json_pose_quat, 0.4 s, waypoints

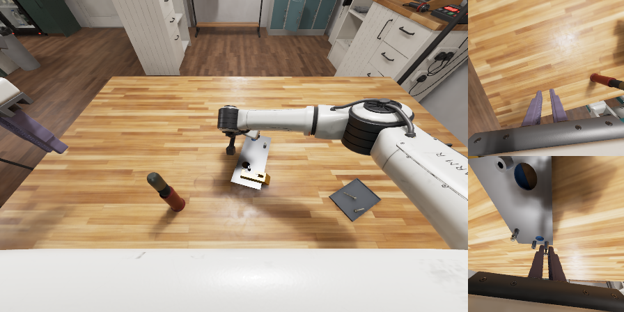R 607 -69 49, 57 -31 -76, 47 88 -2, 11. L 380 442 232, 0 0 -100, -14 -99 0, 20. Base. Head 0 55. Camera 142 0 532, 57 0 -82, 0 -100 0
{"right": {"position": [0.607, -0.069, 0.049], "rotation": [0.334, 0.223, 0.911, -0.091], "gripper": 0.011}, "left": {"position": [0.380, 0.442, 0.232], "rotation": [0.000, 0.997, -0.071, -0.001], "gripper": 0.020}, "base": [0.000, 0.000, 0.000], "head": [0.000, 0.960]}

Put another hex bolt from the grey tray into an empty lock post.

{"right": {"position": [0.607, -0.070, 0.044], "rotation": [0.333, 0.228, 0.911, -0.089], "gripper": 0.007}, "head": [0.004, 0.954]}
